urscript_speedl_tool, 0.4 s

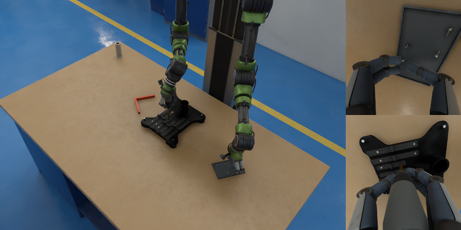R -3 1173 1240, 3 100 7, 75 -7 65, 19, tips 0 -23 144, 12 13 146, -12 13 146. L 335 1310 908, 9 97 -24, -33 26 91, 7, tips 0 13 130, 12 -12 131, -12 -11 131. Base. Camera 1330, 1 71 70, 100 -2 0

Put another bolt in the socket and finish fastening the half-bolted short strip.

speedl(in_tool([-0.001, 0.001, 0.010, 0.00, 0.00, 0.00]), a=5) # right
rq_move(247) # right
set_thumb([0.000, 0.000, 0.000]) # right
set_index([0.000, 0.000, 0.000]) # right
set_middle([0.000, 0.000, 0.000]) # right
speedl(in_tool([0.000, 0.000, 0.000, 0.00, 0.00, 0.00]), a=5) # left
rq_move(240) # left
set_thumb([0.000, 0.000, 0.000]) # left
set_index([0.000, 0.000, 0.000]) # left
set_middle([0.000, 0.000, 0.000]) # left
set_base([0.000, 0.000, 0.000])
